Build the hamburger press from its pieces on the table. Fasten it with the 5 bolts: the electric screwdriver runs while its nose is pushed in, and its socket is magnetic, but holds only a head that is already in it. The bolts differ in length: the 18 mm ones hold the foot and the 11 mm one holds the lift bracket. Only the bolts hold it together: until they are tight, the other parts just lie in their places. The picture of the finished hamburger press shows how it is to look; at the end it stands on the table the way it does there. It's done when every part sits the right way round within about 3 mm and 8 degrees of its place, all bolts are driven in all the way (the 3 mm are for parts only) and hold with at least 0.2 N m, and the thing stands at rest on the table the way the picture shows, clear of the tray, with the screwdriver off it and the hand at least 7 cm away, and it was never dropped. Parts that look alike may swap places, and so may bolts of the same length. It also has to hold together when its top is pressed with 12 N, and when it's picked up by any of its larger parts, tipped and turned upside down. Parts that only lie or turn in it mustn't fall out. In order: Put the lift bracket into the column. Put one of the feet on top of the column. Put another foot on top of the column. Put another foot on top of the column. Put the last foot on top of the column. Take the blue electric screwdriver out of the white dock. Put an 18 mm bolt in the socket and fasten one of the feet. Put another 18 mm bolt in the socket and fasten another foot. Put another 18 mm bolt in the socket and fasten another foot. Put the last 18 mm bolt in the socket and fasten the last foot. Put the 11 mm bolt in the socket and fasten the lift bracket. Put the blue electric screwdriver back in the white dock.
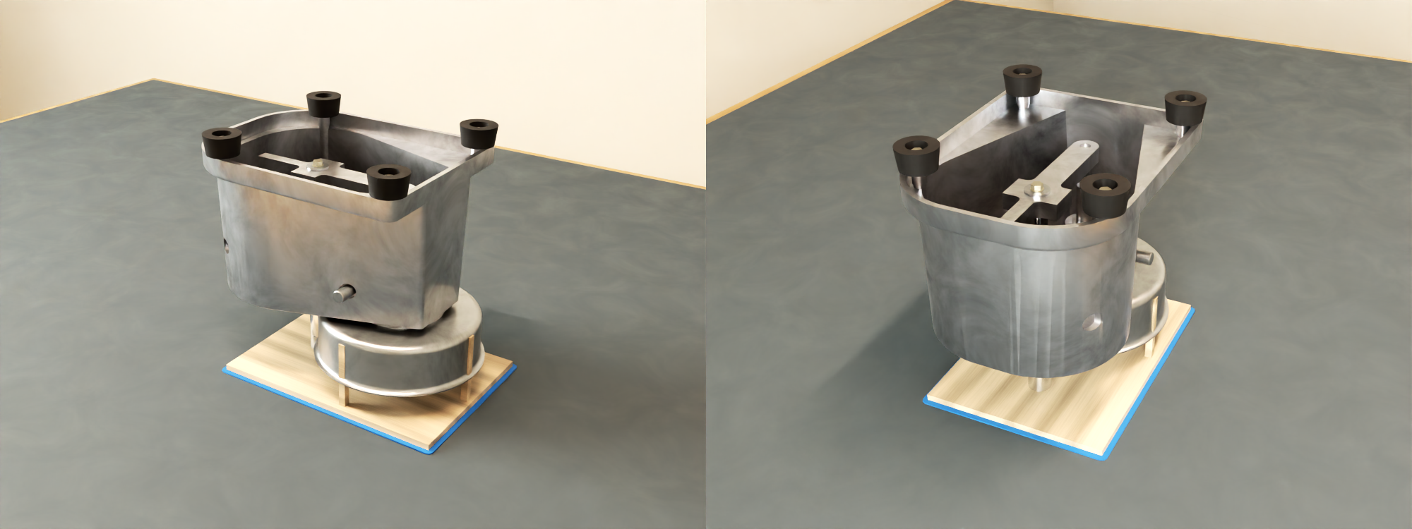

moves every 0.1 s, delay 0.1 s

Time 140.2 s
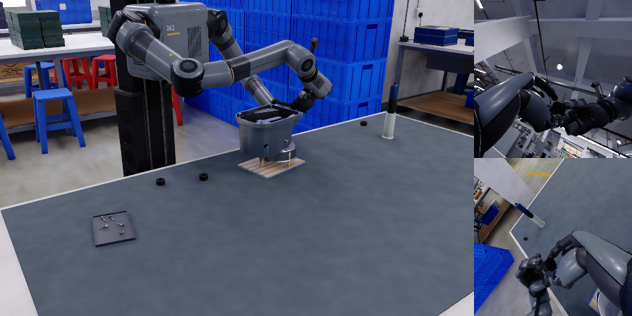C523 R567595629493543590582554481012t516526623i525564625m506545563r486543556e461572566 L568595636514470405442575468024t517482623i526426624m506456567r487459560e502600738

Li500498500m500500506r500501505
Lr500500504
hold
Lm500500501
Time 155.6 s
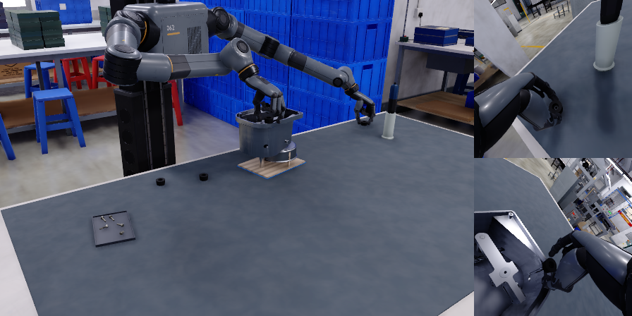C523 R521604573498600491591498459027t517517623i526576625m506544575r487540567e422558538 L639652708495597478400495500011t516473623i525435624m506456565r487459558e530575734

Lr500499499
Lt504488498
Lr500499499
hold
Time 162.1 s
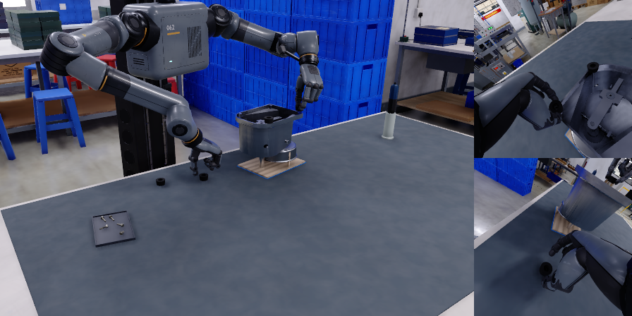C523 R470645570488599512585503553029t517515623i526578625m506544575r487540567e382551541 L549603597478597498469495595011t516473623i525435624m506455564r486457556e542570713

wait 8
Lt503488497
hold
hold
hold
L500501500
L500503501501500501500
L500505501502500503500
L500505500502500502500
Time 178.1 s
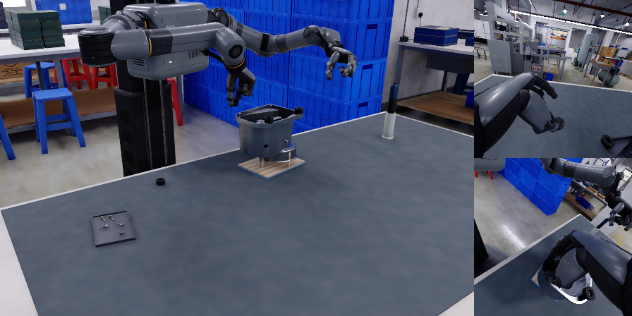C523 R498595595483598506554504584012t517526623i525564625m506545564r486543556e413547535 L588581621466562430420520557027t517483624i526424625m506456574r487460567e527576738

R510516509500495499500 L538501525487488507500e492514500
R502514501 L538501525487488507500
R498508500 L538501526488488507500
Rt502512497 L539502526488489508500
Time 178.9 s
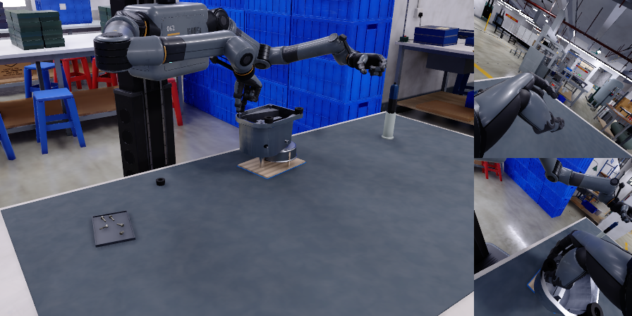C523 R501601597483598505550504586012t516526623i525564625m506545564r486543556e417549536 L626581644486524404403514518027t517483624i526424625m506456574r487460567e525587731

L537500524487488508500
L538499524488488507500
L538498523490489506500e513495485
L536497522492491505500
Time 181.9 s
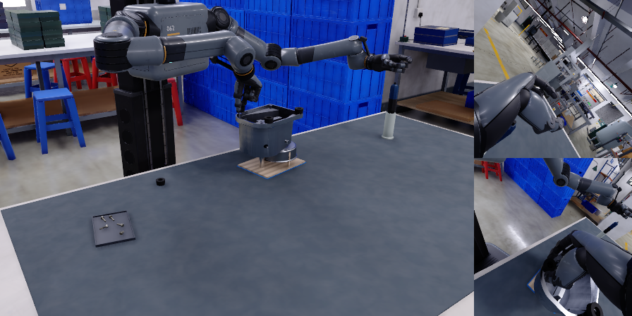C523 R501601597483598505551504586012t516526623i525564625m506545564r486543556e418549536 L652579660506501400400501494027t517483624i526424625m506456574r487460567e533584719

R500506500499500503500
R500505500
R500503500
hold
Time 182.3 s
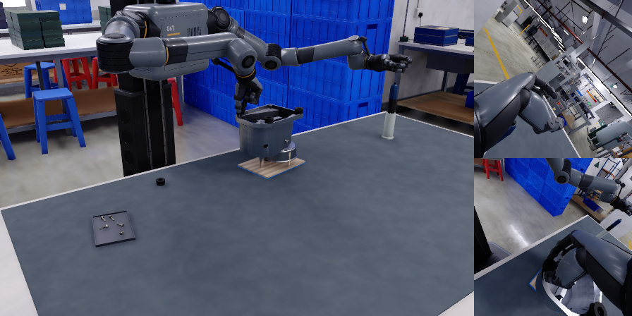C523 R501603597481598505550506586012t516526623i525564625m506545564r486543556e419550536 L652579660506501400400501494027t517483624i526424625m506456574r487460567e533584719

hold
hold
hold
hold
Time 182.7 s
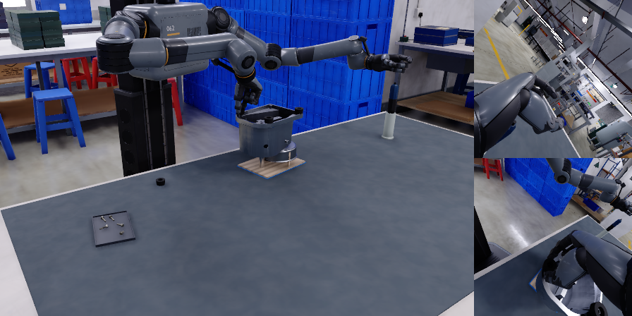C523 R501603597481598505550506586012t516526623i525564625m506545564r486543556e419550536 L652579660506501400400501494027t517483624i526424625m506456574r487460567e533584719

hold
hold
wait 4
Rt503512498
hold
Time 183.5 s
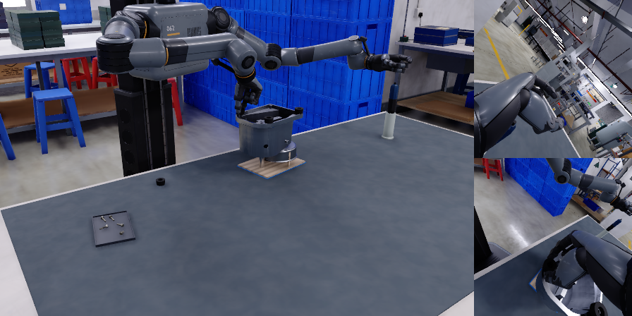C523 R501603597481598505550506586012t516526623i525564625m506545564r486543556e419550536 L652579660506501400400501494027t517483624i526424625m506456574r487460567e533584719

Rt503512497
hold
hold
hold
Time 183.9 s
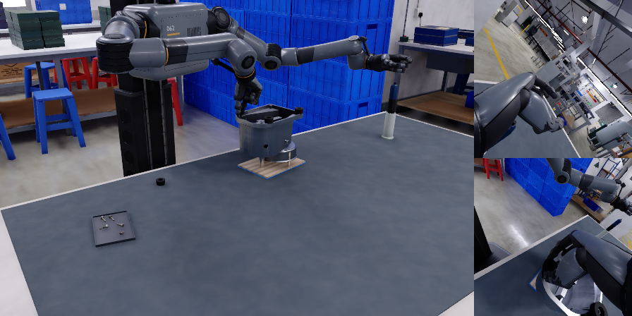C523 R501603597481598505550506586012t516526623i525564625m506545564r486543556e419550536 L652579660506501400400501494027t517483624i526424625m506456574r487460567e533584719

Rt502508498i499491497
Rt501502499i500497499
Rt500499500i500501500
Rt500499500i500502500
Rt500499500i500502500
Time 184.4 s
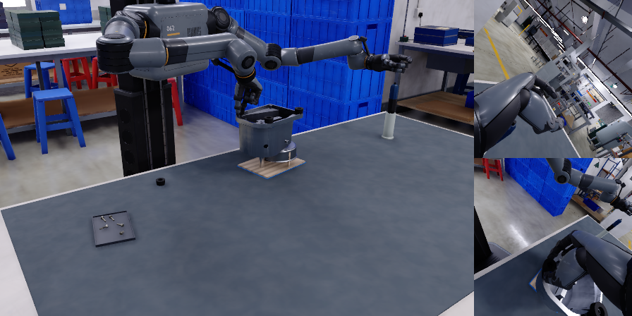C523 R501603597481598505550506586015t516524623i525566625m506545564r486543556e419550536 L652579660506501400400501494027t517483624i526424625m506456574r487460567e533584719

Rt500498500i500503500
Rt501494500i501508500m500499502r500499502
Rt500491500i501512500m500500506r500499505
Rt500494501i501512500m500498507r500498506
R500500500i501510500m500499507r500498506
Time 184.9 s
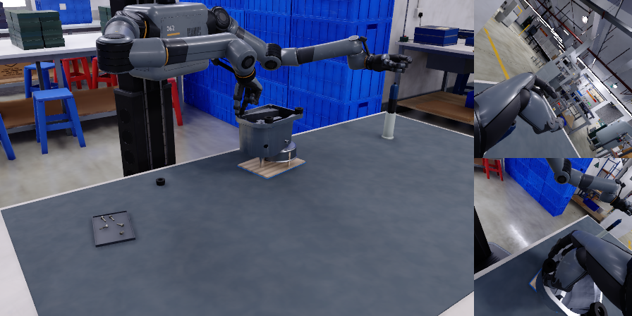C523 R501603597481598505550506586027t516516623i526576625m506544569r487541561e419550536 L652579660506501400400501494027t517483624i526424625m506456574r487460567e533584719

Rm500500505r500499505
hold
Ri500501500m500501502r500500502
Ri500499500
Rm500500501r500500501
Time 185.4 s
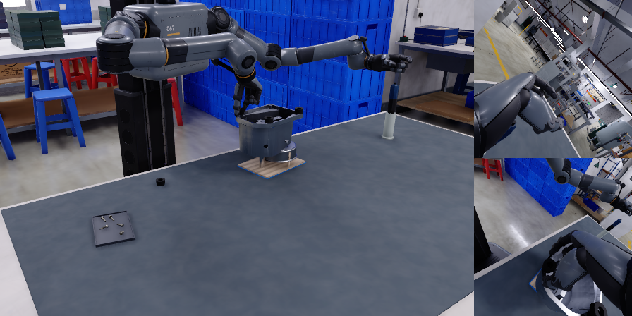C523 R501603597481598505550506586030t516516624i527580625m506544575r487540566e419550536 L652579660506501400400501494027t517483624i526424625m506456574r487460567e533584719

Ri500498500
Ri500497500
Ri500496500
hold
Ri500497500
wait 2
Ri500498501
hold
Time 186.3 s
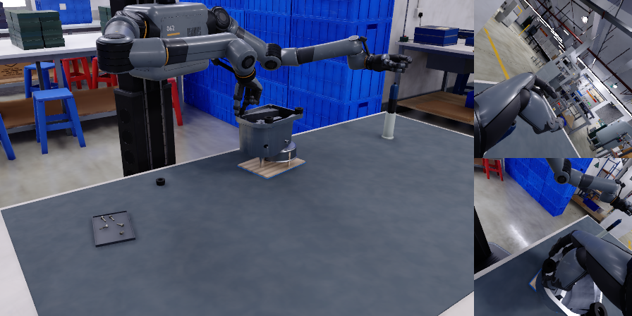C523 R501603597481598505550506586027t516516624i526575626m506544575r487540567e419550536 L652579660506501400400501494027t517483624i526424625m506456574r487460567e533584719

hold
hold
Ri500500499
hold
hold
hold
hold
hold
Ri500501500
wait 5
R500499500t500499500i500502501
R499490500i500503501
R499479499i500502500
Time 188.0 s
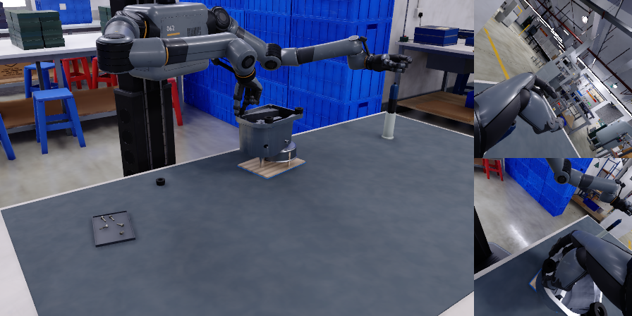C523 R501601597481598505550506586029t516516624i526578625m506544575r487540567e419549536 L652579660506501400400501494027t517483624i526424625m506456574r487460567e533584719

R490474493499495499500t501499500
R477476485499490499500
R466489479499488499500
R459507475499487499500
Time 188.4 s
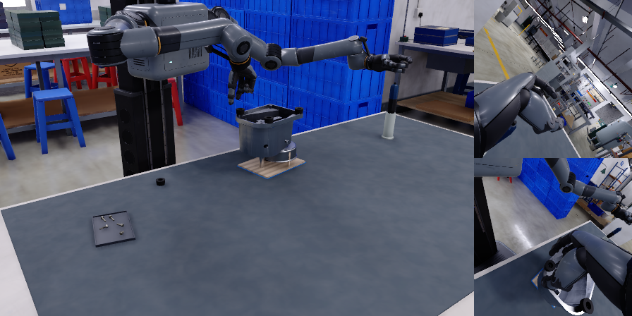C523 R492593591483598501540506591030t517515624i526578625m506544575r487540567e410544535 L652579660506501400400501494027t517483624i526424625m506456574r487460567e533584719

R457519474499488499500
R458524475499489500500
R458527476499489500500
R459529478500490500500
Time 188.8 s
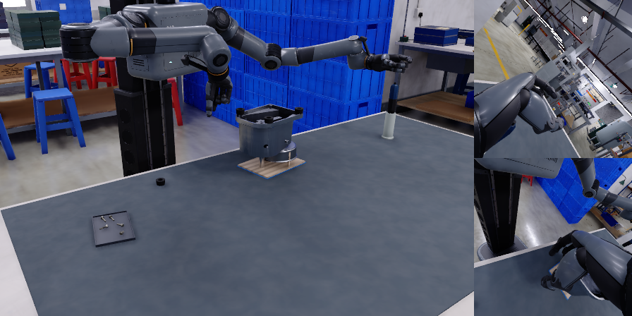C523 R473602580485599496524507597030t517515624i526578625m506544575r487540567e393542537 L652579660506501400400501494027t517483624i526424625m506456574r487460567e533584719

R459531480500490500500
R459532480500490500500
R460532480501490500500
R461534482501490500500
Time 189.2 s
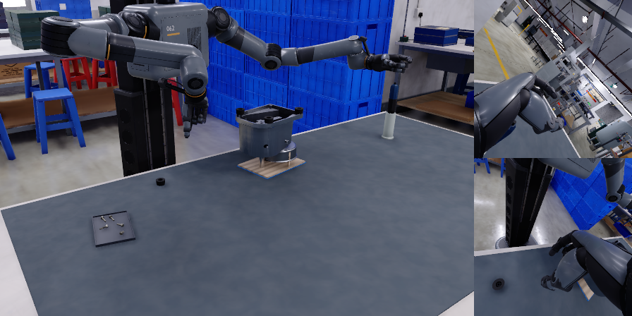C523 R455616571486599495509506599030t517515624i526578625m506544575r487540567e381539541 L652579660506501400400501494027t517483624i526424625m506456574r487460567e533584719

R464537484501489500500
R467539485501488499500e494503502
R472541487501488499500 Le500499501
R478542490500490499500
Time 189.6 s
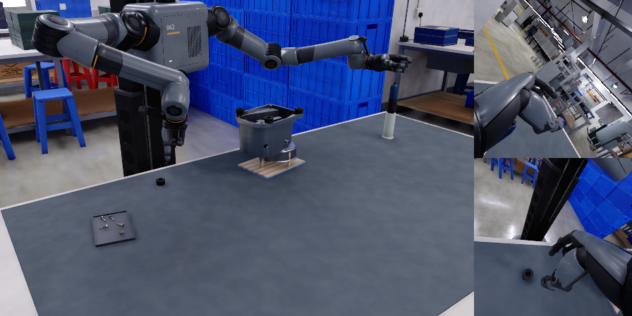C523 R442631565488599495493504600030t517515624i526578625m506544575r487540567e378540542 L652578660506501400400502494027t517483624i526424625m506456574r487460567e533583719

R487535495500494500500
R496523498500497500500
R499513500
hold
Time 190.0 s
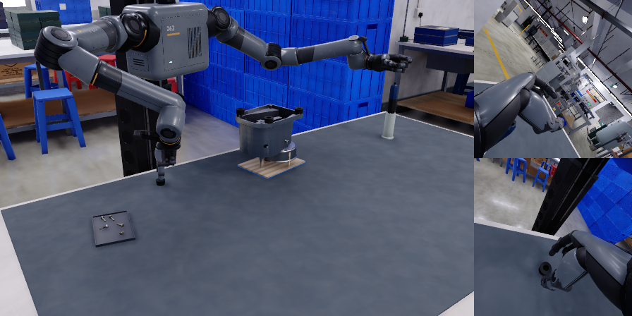C523 R437646563489599495485503599030t517515624i526578625m506544575r487540567e379548542 L652579660506501400400501494027t517483624i526424625m506456574r487460567e533583719

hold
hold
R500500500
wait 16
R500503500e503499499
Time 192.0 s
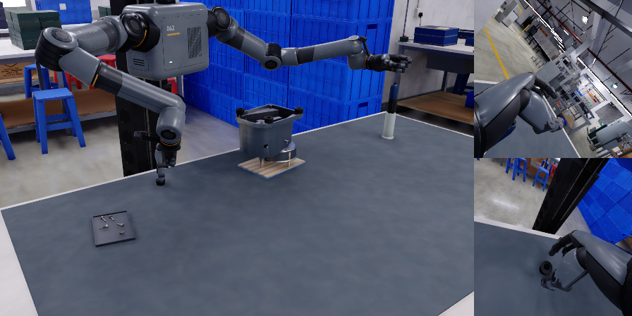C523 R437646563489599495485503599030t517515624i526578625m506544575r487540567e379548542 L652579660506501400400501494027t517483624i526424625m506456574r487460567e533583719

R500508500 Le500500500
R500511501
R499511501
R499507500
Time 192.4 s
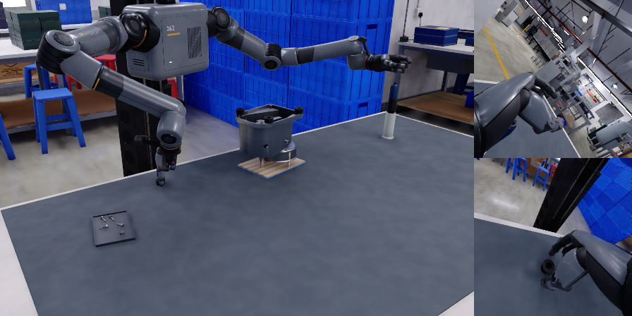C523 R437650563489599495485503599030t517515624i526578625m506544575r487540567e380551542 L652579660506501400400501494027t517483624i526424625m506456574r487460567e533583719

hold
hold
R500500500t500503500i500497500
Rt500509500i499492500
Rt500512500i499488500
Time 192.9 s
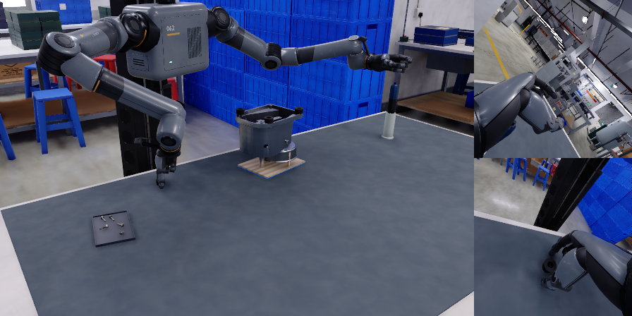C523 R437650563489599495485503599029t517515624i526578625m506544575r487540567e380551542 L652579660506501400400501494027t517483624i526424625m506456574r487460567e533583719

Rt500512500i499488500
Rt500511500i499488500
Rt500503499i500496499
Rt501507497i499493497m500500497r500500497
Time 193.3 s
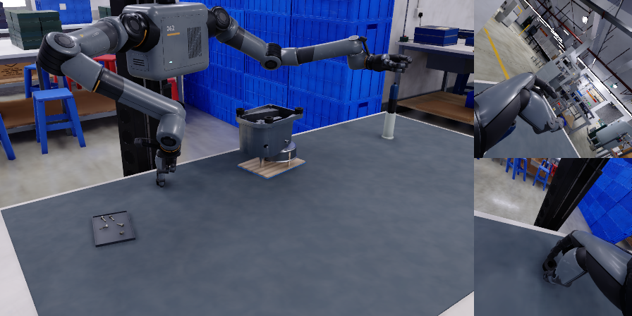C523 R437650563489599495485503599012t516527625i525566626m506544575r487540567e380551542 L652579660506501400400501494027t517483624i526424625m506456574r487460567e533583719

Rt502513495i499488495
Rt502513496i499489496m500500497r500500497
Rt502513497i499488497m500500497r500500497
Rm500500497r500500497
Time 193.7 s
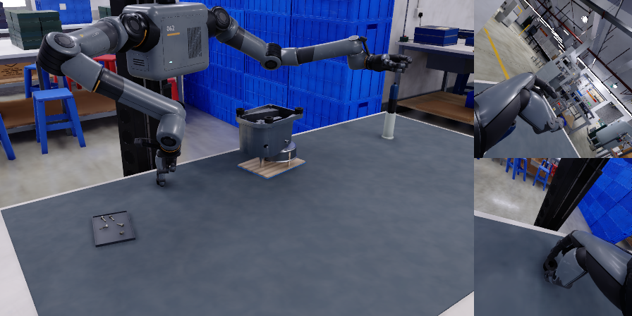C523 R437651563489599495485503599011t516528623i525565624m506544572r487540564e380551542 L652579660506501400400501494027t517483624i526424625m506456574r487460567e533583719

Rm500500497r500500497
Rt503512497i499487496m500500497r500500497
Rm500500497
Rm500500497r500501497
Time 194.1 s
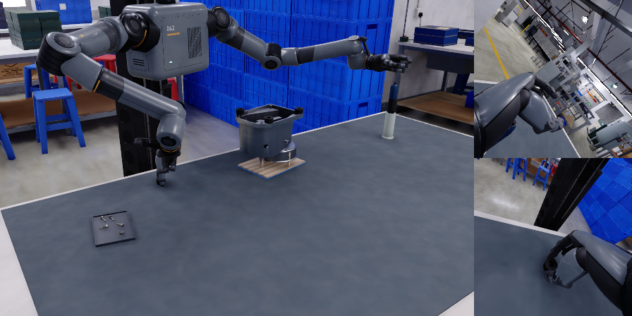C523 R437651563489599495485503599011t516528623i525566625m506544568r487540560e380551542 L652579660506501400400501494027t517483624i526424625m506456574r487460567e533583719

Rm500500497
hold
Rm500501498r500501499
Rt504512497
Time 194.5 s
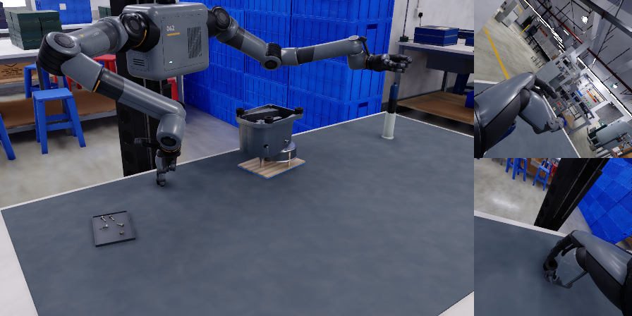C523 R437651563489599495485503599011t516528623i525565625m506544564r487541557e380551542 L652579660506501400400501494027t517483624i526424625m506456574r487460567e533583719

Rr500502499
hold
hold
Rt502512497
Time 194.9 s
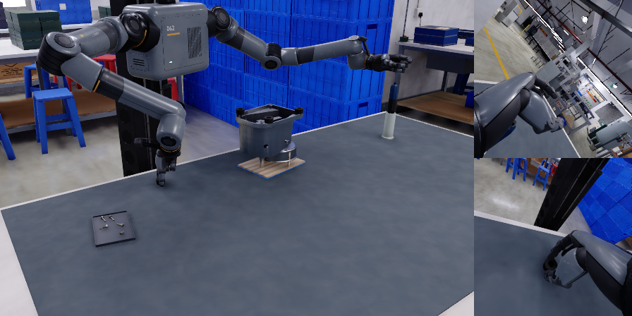C523 R437651563489599495485503599011t517528623i525565625m506545563r486543556e380551542 L652579660506501400400501494027t517483624i526424625m506456574r487460567e533583719

hold
hold
hold
Rt503512497
hold
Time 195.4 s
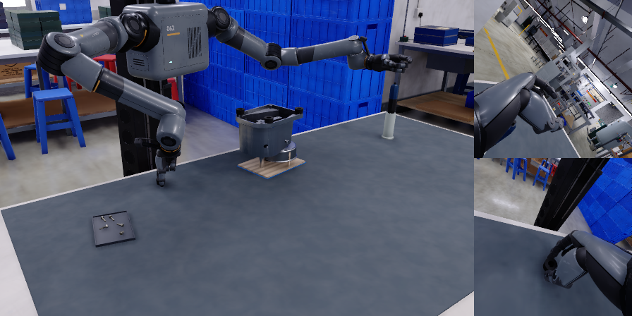C523 R437651563489599495485503599011t516528623i525565625m506545563r486543556e380551542 L652579660506501400400501494027t517483624i526424625m506456574r487460567e533583719

hold
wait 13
R500499500
R500489500
R502477501
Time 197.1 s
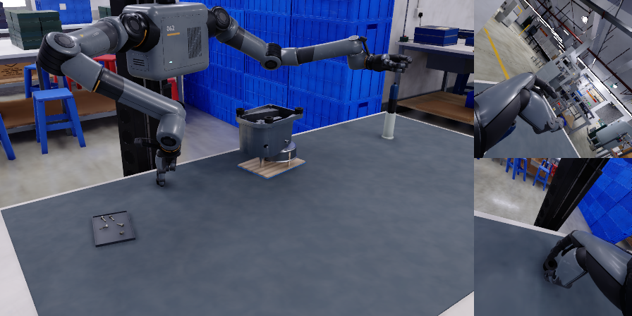C523 R437650563489599495485503599011t517528623i525565625m506545563r486543556e380550542 L652579660506501400400501494027t517483624i526424625m506456574r487460567e533583719

R509466506500502501500
R516459512500505501500
R524458516500506500500
R530461520500506500500
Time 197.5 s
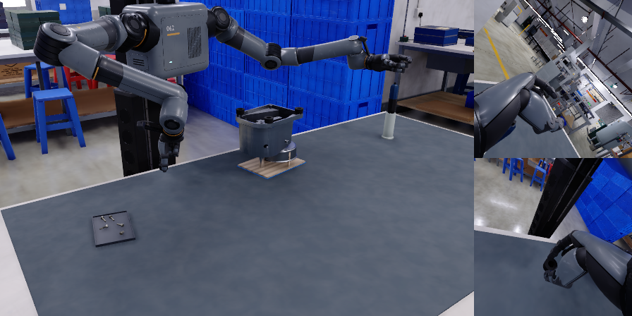C523 R442634566489599495490504599011t517528623i525565625m506545563r486543556e379542542 L652579660506501400400501494027t517483624i526424625m506456574r487460567e533583719

R533464522501506501500e514497494
R535466523501506500500 Le500500500
R537468524500506500500e522505493
R537469526500506500500 Le500504502
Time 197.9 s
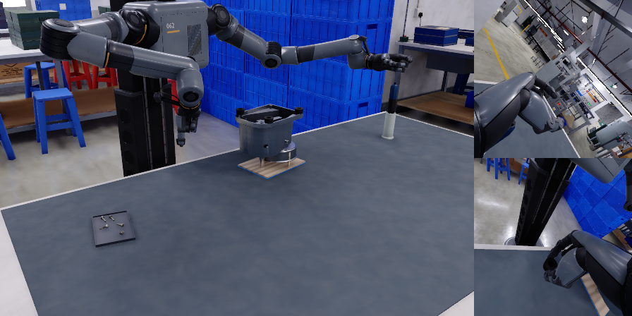C523 R457619576488599496499504600011t517528623i525565625m506545563r486543556e387544539 L652579660506501400400501494027t517483624i526424625m506456574r487460567e533583719

R539470525500505500500e530507492
R538474525501505500500i499486495 Le500504502
R540475525501505499500e538506494
R540477527501505500500i499487496 Le500505502
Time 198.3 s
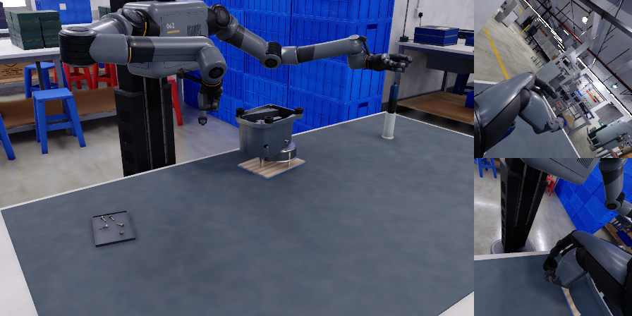C523 R474606587487599497507504600011t517527623i525565625m506545563r486543556e402548536 L652579660506501400400501494027t517483624i526424625m506456574r487460567e533585720

R541476527500505500500e543504499
R541480527500506499500t504512497
R541483528500506499500
R543484528500506499500
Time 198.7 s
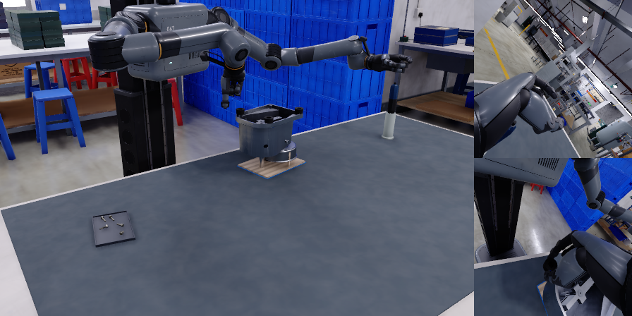C523 R490597598487599498514504599011t517527623i525565625m506545563r486543556e417549536 L652579660506501400400501494027t517483624i526424625m506456574r487460567e533584720

R544487528500506499500t502513497
R544490528500507499500e543498515
R545495529500508499500
R545501528500508498500
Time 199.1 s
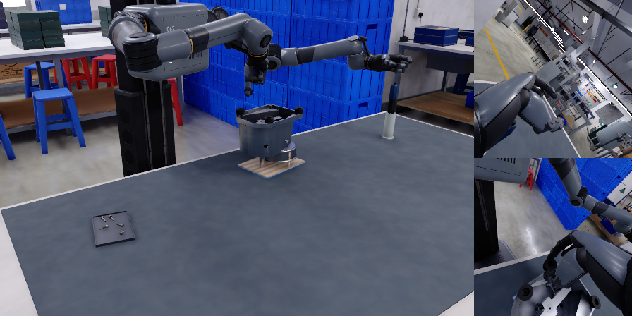C523 R512590612486599499525504597011t517527623i525565625m506545563r486543556e442549543 L652579660506501400400501494027t517483624i526424625m506456574r487460567e533583719

R538514523500508498500
R529525517500508498500e519508513
R516527509t503512497
R505522502
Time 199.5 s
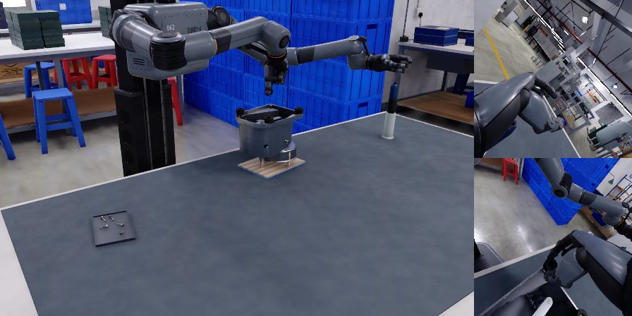C523 R527597622487599500535504594011t517527623i525565625m506545563r486543556e453552550 L652579660506501400400501494027t517483624i526424625m506456574r487460567e533584719

R500513499501501499500
R499506498
Rt502512497
hold
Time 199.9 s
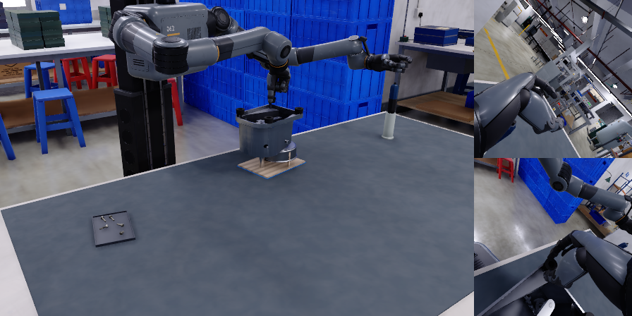C523 R528601622488599501536503593011t517527623i525565625m506545563r486543556e452554550 L652579660506501400400501494027t517483624i526424625m506456574r487460567e533584719

hold
hold
hold
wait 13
R498503500
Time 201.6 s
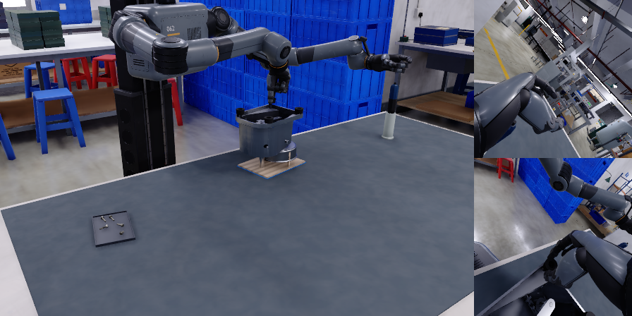C523 R528601622488599501536503593011t517527623i525565625m506545563r486543556e452554550 L652579660506501400400501494027t517483624i526424625m506456574r487460567e533584719

R497506499501500500500
R498506499
R499503500501500500500
R500501500
